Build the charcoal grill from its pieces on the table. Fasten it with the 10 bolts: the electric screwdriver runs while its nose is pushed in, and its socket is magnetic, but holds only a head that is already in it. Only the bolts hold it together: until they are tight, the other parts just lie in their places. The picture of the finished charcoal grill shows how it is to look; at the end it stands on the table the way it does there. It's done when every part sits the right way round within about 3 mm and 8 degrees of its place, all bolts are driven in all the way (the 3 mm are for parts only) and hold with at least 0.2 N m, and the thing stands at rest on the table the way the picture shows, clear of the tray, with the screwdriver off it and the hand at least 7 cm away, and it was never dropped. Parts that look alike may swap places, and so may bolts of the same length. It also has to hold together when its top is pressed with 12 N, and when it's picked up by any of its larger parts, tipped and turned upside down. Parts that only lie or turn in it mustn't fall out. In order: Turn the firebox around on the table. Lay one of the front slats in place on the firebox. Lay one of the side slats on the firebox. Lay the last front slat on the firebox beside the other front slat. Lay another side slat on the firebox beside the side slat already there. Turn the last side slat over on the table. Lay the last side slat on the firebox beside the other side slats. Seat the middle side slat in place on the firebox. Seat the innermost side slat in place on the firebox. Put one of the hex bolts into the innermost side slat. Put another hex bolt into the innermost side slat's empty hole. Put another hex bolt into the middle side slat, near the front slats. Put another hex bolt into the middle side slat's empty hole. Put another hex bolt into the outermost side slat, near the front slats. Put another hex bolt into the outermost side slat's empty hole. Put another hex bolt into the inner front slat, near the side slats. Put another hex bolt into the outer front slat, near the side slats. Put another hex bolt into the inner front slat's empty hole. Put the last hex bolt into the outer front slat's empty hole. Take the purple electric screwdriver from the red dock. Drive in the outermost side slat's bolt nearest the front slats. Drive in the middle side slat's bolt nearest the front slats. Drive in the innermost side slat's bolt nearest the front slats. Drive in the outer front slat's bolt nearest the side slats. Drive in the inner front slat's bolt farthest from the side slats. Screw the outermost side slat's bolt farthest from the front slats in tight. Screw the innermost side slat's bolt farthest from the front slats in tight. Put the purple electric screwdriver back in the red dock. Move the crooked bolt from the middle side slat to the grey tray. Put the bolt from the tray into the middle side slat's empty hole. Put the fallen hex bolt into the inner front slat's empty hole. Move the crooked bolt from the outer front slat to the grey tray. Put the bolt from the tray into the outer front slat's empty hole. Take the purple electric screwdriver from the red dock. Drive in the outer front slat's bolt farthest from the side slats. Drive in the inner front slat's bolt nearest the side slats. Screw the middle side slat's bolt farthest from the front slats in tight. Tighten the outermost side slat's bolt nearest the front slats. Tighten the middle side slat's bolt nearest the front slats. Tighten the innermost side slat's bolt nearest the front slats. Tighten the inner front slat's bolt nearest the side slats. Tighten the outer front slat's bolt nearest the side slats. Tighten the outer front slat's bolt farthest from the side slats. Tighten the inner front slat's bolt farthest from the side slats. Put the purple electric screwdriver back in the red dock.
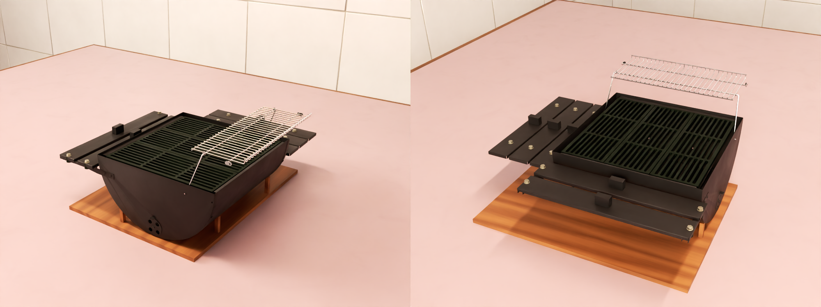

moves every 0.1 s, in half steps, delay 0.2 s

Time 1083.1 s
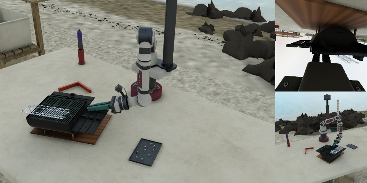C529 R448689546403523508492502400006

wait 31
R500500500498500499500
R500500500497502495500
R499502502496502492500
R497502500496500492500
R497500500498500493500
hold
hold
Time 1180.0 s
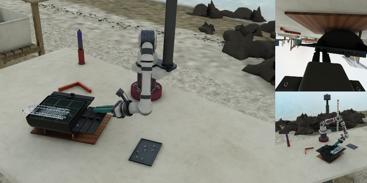C529 R456689544414530540458503409006

hold
hold
hold
hold
hold
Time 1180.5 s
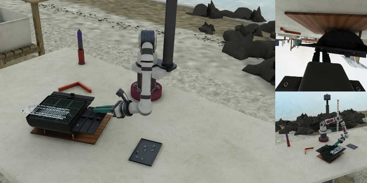C529 R456689544414530540458503409006

hold
hold
hold
hold
hold
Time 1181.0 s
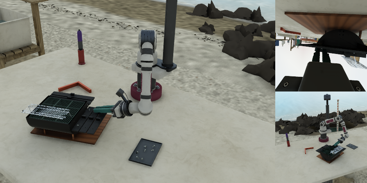C529 R456689544414530540458503409006

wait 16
R500502500
R500502500500500500505
R500502500500500500512
hold
R500498500
R500496500
R500496500
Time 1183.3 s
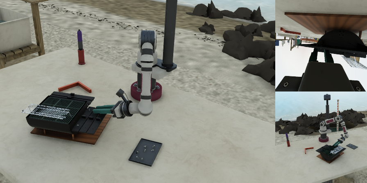C529 R456689544414530540458503409018

R500496500
hold
hold
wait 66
R504488495500502497500
R509478489497504495500
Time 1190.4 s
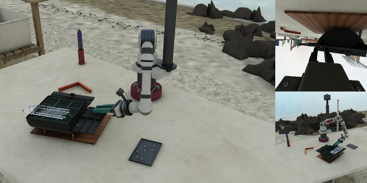C529 R456688545414530540458503409018

R528480466492512485500
R550490443485522474500
R563502427480526465500
R568508421474524460497
R572512417471522457500
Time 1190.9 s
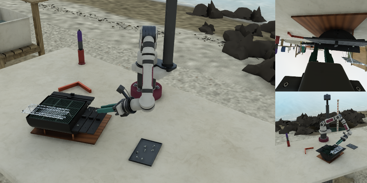C529 R464685536424545547449502414018

R573514415469520456500
R574512414466516453497
R574510411463512454500
R575510406459510453500
R576510405456508453500
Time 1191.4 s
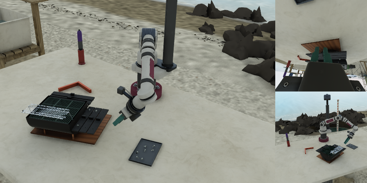C529 R485688511461584539434504425012

R574516405455506457500
R568526409455504460500
R552542431464502468503
R533554457477502478500
R516552477486502488500
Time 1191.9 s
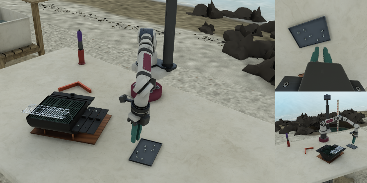C529 R503694489496600507432502427012

R505540491494500495497
R500522497
R500508500
hold
hold
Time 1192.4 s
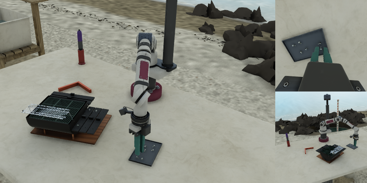C529 R505702486501600501432502427012

hold
R500500500500500500503
hold
hold
R500500500500500500497
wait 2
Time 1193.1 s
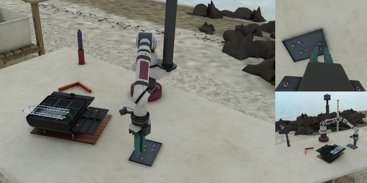C529 R505702486501600501432501427015

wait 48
R497502500
R493508505
R490514509500498500500
R486520514500494500500
R484526516
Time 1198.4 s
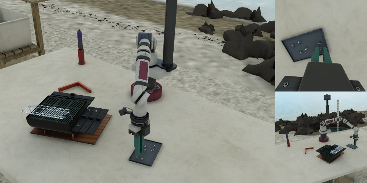C529 R505703487501600501432501427010

R490524509
R496518502499498502500
R499512502
R500508500
hold
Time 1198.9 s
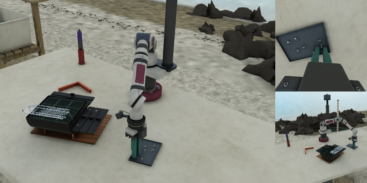C529 R502709489501600501435501424010

hold
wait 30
R500502500
hold
R500504500500500500497
hold
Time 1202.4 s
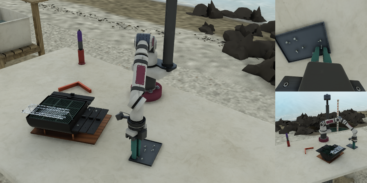C529 R502710489500600501435501424010

R500502500500500500507
R498502499500500500497
hold
R500502500
hold
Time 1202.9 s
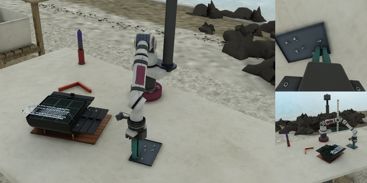C529 R502710489501600501435501424006

hold
hold
hold
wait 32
R500492500
R500476500
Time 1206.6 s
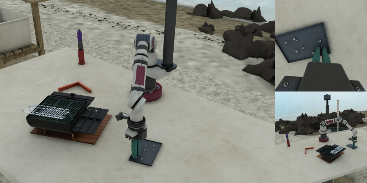C529 R502710489501600501435501424006

R489454507505498507500
R474436515513494516500
R451432527524488528500
R427444538535484542500
R410456545540482552500
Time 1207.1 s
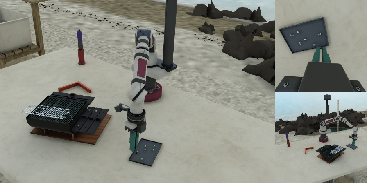C529 R498699491493600506437500422006

R405466549542480556500
R404472547540478559500
R405474546537478562500
R405472543533478564500
R404468540529474566500
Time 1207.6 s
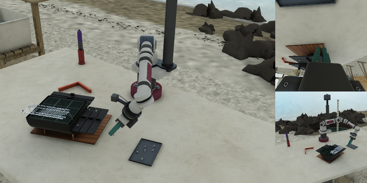C529 R472689504442574533453502412006

R407474537524472562500
R413488532520474558500
R437504523514480543500
R467518512508490522500
R486518504
